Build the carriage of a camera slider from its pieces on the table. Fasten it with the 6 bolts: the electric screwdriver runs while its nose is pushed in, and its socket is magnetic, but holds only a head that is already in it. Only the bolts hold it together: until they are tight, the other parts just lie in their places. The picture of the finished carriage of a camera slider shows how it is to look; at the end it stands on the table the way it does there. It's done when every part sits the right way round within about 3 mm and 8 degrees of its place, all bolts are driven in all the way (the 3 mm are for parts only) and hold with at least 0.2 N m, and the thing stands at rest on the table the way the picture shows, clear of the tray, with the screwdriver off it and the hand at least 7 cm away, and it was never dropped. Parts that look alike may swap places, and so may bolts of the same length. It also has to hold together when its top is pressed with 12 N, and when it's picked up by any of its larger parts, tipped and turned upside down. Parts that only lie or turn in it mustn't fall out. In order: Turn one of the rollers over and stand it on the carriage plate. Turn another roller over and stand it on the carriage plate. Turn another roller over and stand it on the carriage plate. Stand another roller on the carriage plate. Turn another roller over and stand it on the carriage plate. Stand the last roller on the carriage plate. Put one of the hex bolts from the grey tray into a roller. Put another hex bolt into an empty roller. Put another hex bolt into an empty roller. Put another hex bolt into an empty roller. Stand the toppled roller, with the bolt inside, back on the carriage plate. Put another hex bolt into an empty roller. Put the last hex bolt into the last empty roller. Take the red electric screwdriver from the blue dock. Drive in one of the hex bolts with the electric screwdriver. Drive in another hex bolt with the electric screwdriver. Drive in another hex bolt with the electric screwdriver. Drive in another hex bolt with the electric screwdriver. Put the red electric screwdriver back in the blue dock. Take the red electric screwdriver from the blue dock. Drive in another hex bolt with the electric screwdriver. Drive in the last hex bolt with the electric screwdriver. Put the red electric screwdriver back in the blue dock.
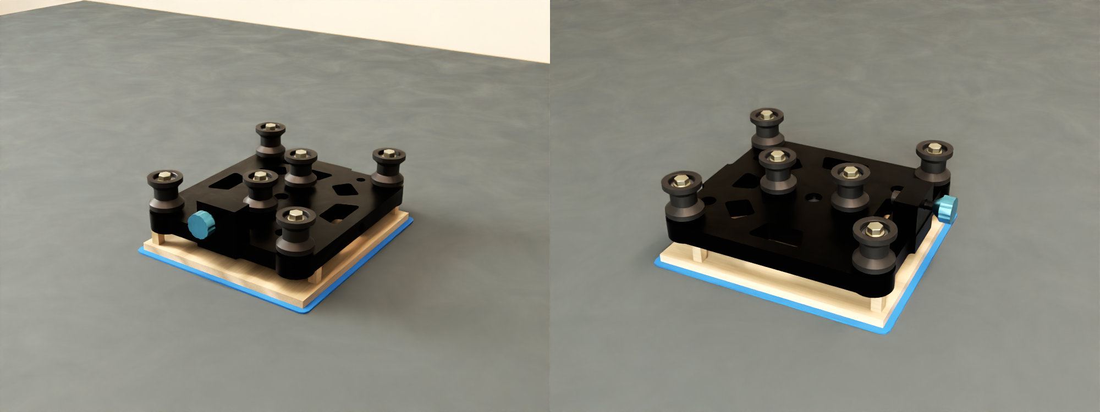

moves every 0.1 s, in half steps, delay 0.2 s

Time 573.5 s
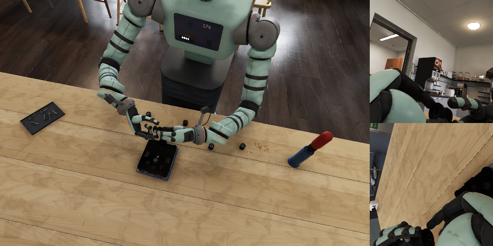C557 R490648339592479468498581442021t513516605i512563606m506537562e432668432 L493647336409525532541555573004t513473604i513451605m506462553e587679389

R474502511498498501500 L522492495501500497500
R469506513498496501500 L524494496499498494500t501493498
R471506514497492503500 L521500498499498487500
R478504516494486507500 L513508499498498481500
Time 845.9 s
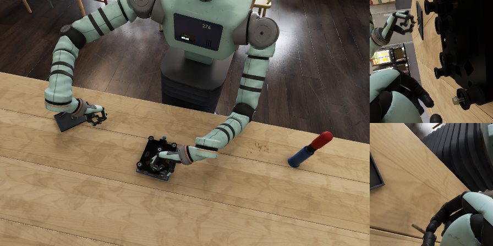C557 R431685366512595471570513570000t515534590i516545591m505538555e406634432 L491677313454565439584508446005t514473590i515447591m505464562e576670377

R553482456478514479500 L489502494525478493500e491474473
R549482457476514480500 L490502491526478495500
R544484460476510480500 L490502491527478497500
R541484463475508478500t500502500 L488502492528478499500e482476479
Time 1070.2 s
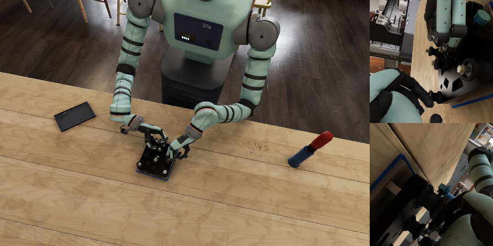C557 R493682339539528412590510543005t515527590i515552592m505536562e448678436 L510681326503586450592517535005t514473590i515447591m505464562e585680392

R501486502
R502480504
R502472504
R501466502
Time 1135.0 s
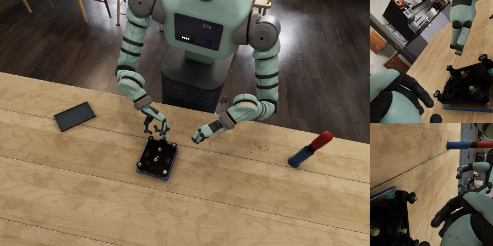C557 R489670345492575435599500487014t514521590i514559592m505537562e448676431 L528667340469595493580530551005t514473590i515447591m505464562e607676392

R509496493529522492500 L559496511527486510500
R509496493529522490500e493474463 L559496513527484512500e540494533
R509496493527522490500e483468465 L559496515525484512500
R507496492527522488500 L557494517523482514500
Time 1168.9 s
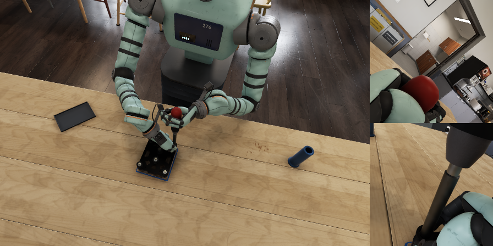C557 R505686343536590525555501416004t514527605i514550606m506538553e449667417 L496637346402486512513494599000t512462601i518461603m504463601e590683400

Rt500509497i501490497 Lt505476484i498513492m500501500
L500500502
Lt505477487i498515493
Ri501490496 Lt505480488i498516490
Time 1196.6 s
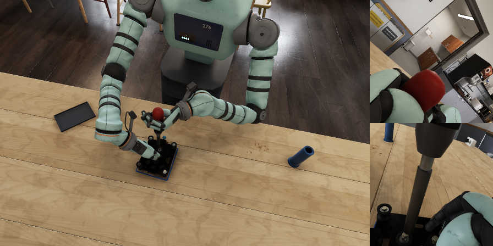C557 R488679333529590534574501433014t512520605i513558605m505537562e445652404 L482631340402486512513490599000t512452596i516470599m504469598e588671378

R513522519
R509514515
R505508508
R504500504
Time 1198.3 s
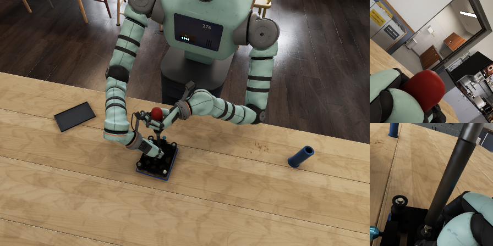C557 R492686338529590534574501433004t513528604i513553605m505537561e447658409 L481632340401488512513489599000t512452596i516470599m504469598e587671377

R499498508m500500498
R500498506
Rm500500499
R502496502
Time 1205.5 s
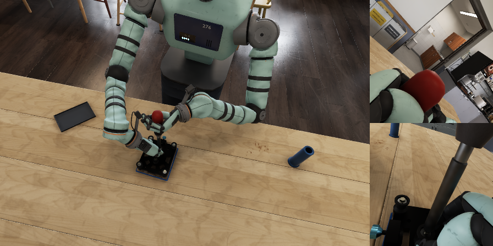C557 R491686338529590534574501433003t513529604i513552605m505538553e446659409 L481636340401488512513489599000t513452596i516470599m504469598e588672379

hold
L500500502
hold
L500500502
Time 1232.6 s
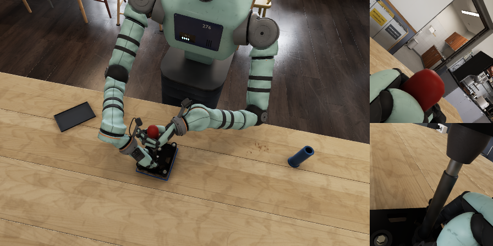C557 R487685327536590525555501416008t513525605i513553605m506538553e446657407 L478638329401489511513488599000t513452596i516470599m504469598e587668374

R469470488500504500500t500496499m500499502 L486474499
R459476487500508500500t500497500i500501501m500499505 L471482492
R449484486500512500500i500502500m500498506 L455488488498500498500
R447492488500512500500i500502500m500499506 L451492488
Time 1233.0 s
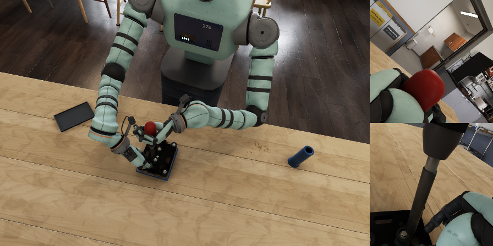C557 R481679324537590524552501415012t513521604i513556605m506537554e444653405 L476633328401488512513489599000t513452596i516470599m504469598e585666371

R451494490500512500500m500500502 L455494488
R466494493500510500500m500501503 L467496491
R480496498500506502500 L482496497500498498500
R492498501 L494496500
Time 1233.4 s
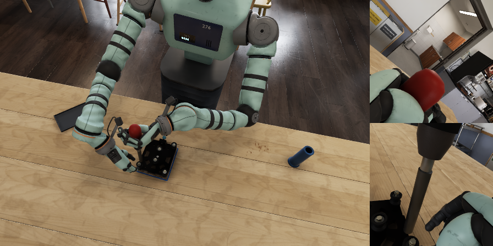C557 R471678321539589521545501411014t513520605i513558605m506536560e440650405 L467632325401488512513489599000t513452596i516470599m504469598e575663369

L498496502500500498500
R502496502
hold
hold
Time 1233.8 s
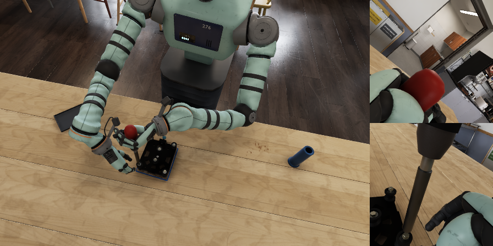C557 R468678320539590520543501410015t513520605i513558605m506537562e439649405 L464632324401489512513489599000t513452596i516470599m504469598e572662369

hold
hold
hold
hold
hold
hold
hold
hold
hold
hold
hold
hold
hold
hold
hold
Lt508485490
hold
hold
hold
Lt508485491
hold
hold
hold
hold
hold
hold
hold
hold
Li498516488
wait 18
L502494502
L502490502
L502482502
L504472502e501482486
R502496502 L510462503
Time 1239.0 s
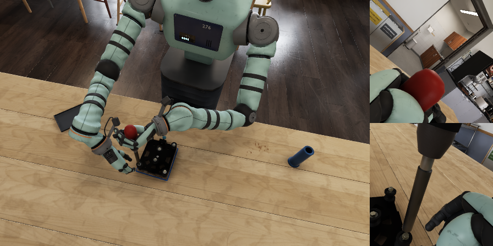C557 R468678320539590520543501410015t513520605i513558605m506537562e440649405 L464632324401489511513489599000t513452596i516470599m504469598e572662368

L524454502500496498500
L540452499500494500500
L558456499498492500500e537494489
L572460498498490498500
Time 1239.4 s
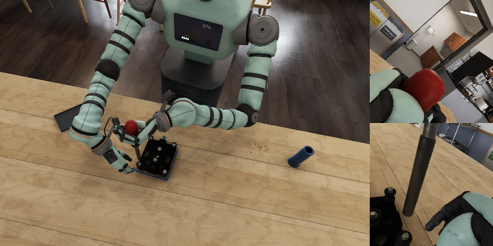C557 R468678320539590520543501410015t513520605i513558605m506537562e440649405 L466625324401490510511489599000t513452596i516470599m504469598e573659366

L581462496500490500500
L583464496500490500500e556496496
L582466498500490500500
L582466498500490500500e558490499
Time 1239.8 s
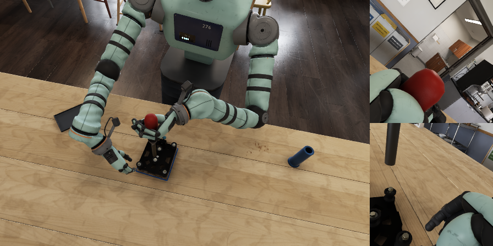C557 R468678320539590520543501410015t513520605i513558605m506537562e440649405 L479617323401490504505489599000t513452596i516470599m504469598e583659365

L583470496500490498500
L583472496498490498500
L584474499498490500500e566488507
L586474499500490500500
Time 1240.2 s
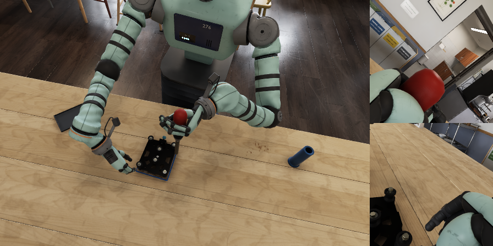C557 R469678320539590520543501410015t513520605i513558605m506537562e440649405 L499610322401490496497489599000t513452596i516470599m504469598e596657365

L587474497500490500500
L587476497500490500500
L586478499500490498500e574478526
L588480501500490498500
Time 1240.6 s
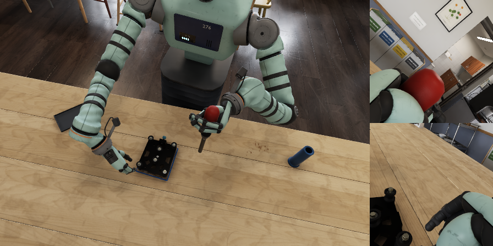C557 R469678320539590520543501410015t513520605i513558605m506537562e440649405 L518605321401490488489489599000t513452596i516470599m504469598e611655368

L588484501500490500500
L588488501500490500500e569482546
L588488501500488500500
L588490503500488500500
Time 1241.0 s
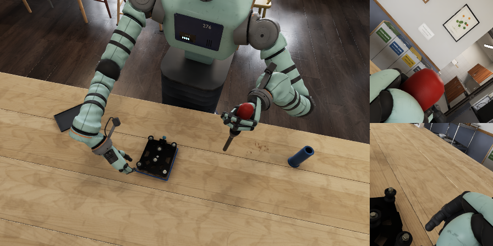C557 R469678320539590520543502410015t513520605i513558605m506537562e440649405 L535602320402491482483489598000t513452596i516470599m504469598e626650375

L588492503498490498500
L588496503498490498500
L588498505500488500500
L588502507500488500500
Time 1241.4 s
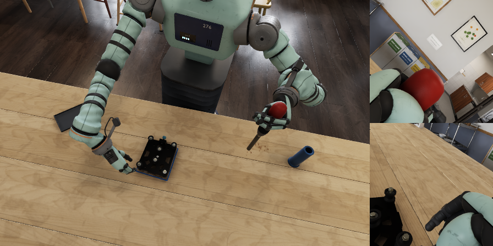C557 R469678320539590520543502410015t513520605i513558605m506537562e440649405 L557601320404491473474490596000t513452596i516470599m504469598e640647388

L588506507500488500500
L588508507500488500500
L588510509500488500500
L587512513500488500500
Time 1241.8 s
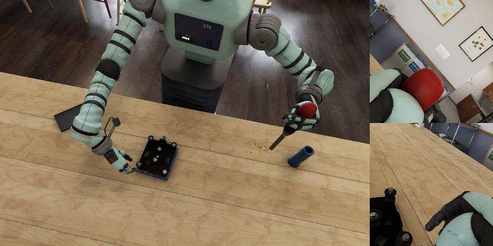C557 R469678320539590520543502410015t513520605i513558605m506537562e440649405 L574602321406491466467490594000t513452596i516470599m504469598e649646403

L589514515500488500500
L587516517500488498500
L583518519500486498500
L581520520500486500500
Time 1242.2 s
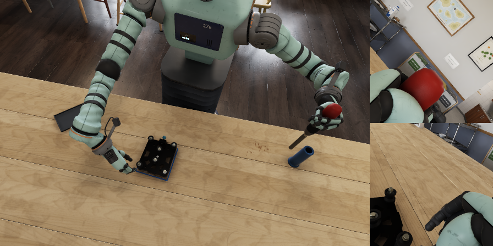C557 R469678320539590520543502410015t513520605i513558605m506537562e440649404 L595605323410490458459489590000t513452596i516470599m504469598e653646419

L578524522500488500500
L571524520498490500500
L555524516498490500500
L535524511
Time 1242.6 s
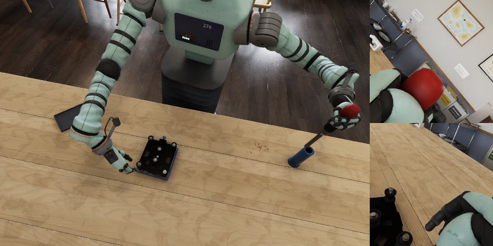C557 R469678320539590520543502410015t513520605i513558605m506537562e440649404 L611610326414490450451489587000t513452596i516470599m504469598e653646433

L519520508502496498500
L508514505
L500506502
L498500502500500500500
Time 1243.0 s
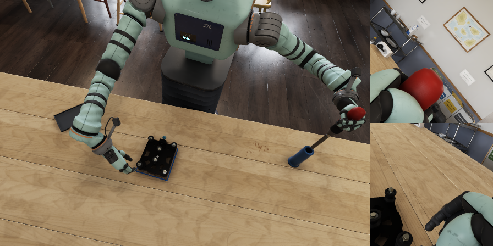C557 R469678320539590520543502410015t513520605i513558605m506537562e440648404 L622616328417490445446490584000t513452596i516470599m504469598e651648440

hold
hold
hold
hold
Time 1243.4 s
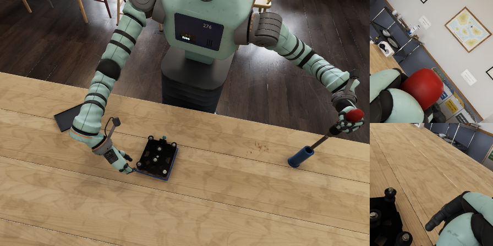C557 R469678320539590520543502410015t513520605i513558605m506537562e440648404 L622618328417490445446490584000t513452596i516470599m504469598e650649440

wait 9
L498496506
L496500506
L493504508
L493508508
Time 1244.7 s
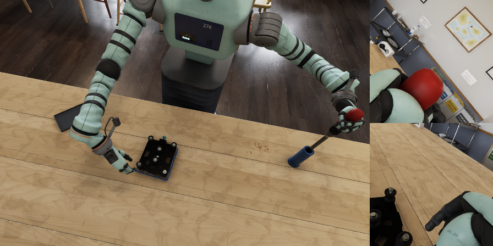C557 R469678320539590520543502410015t513520605i513558605m506537562e440649404 L622618329417490445446490584000t513452596i516470599m504469598e650649440

L496510506
L498514504
L498518502
L498520502
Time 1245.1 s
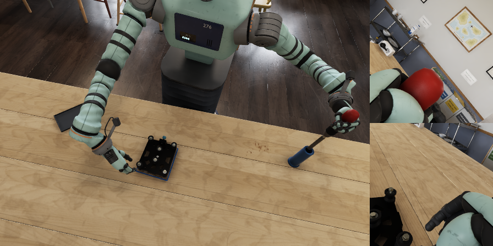C557 R469678320539590520543502410015t513520605i513558605m506537562e440649404 L621620329417490445446490583000t513452596i516470599m504469598e649651441

L500528504
L500536504
L500540504
L500542502
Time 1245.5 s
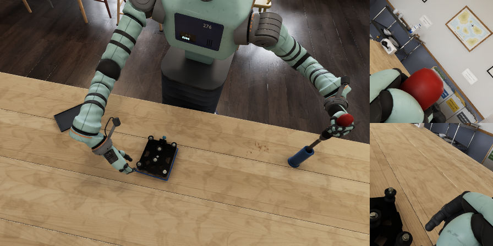C557 R469678320539590520543502410015t513520605i513558605m506537562e440648404 L621625329417490445446490583000t513452596i516470599m504469598e647654442

L498542502
L500542504
L500540504
L500532502
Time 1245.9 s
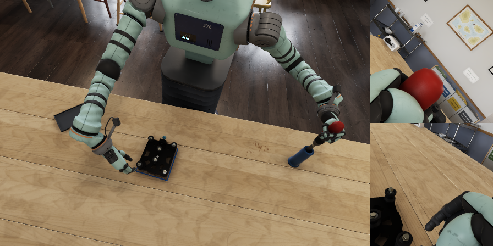C557 R469678320539590520543502410015t513520605i513558605m506537562e440648404 L621636329417489445446490584000t513452596i516470599m504469598e641661443

L500520502i498515489
L498510504
hold
hold
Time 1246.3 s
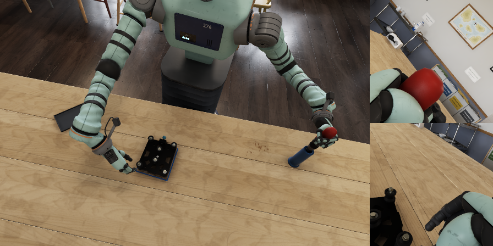C557 R469678320539590520543502410015t513520605i513558605m506537562e440649404 L621644329417489445446490584000t513452596i516470599m504469598e636666444

L500496502
hold
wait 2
L500498504
L500502504
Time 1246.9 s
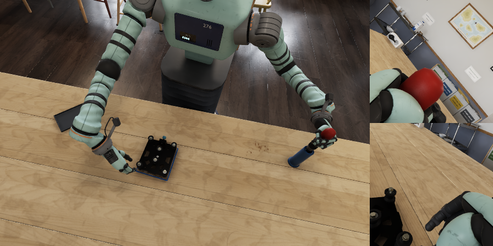C557 R469678320539590520543502410015t513520605i513558605m506537562e440648404 L621645329417490445446490584000t513452596i516470599m504469598e636666444

L498504504
L498504502
L500504502
L500506504
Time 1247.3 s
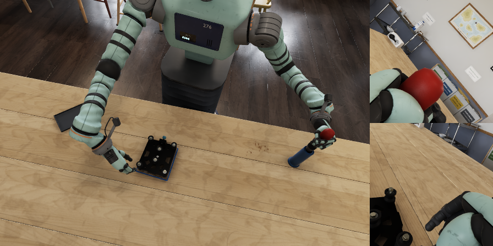C557 R469678320539590520543502410015t513520605i513558605m506537562e440649404 L621646329417490445446490584000t513452596i516470599m504469598e635667444

L500496502
hold
hold
Li498516488
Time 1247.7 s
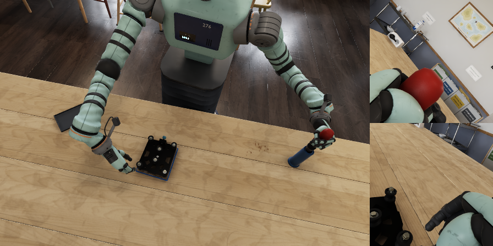C557 R469678320539590520543501410015t513520605i513558605m506537562e440648404 L621647329417491445446490584000t513452596i516470599m504469598e635667444

hold
L498496504
hold
Lt505490494i499511493
